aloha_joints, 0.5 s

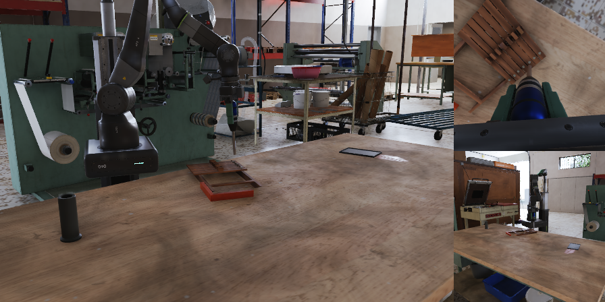R joints -70 28 98 2 51 15, 266 385 188, 0 6 -100, -81 59 3, 36. Torso joints 439. Base. Camera 1676 -71 420, -93 29 -23, 30 95 -1
[-1.221, 0.483, 1.709, 0.027, 0.888, 0.266, 0.33, 0.439, 0.000, 0.000, 0.000]

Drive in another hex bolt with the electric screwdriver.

[-1.231, 0.520, 1.643, 0.001, 0.975, 0.293, 0.24, 0.439, 0.000, 0.000, 0.000]
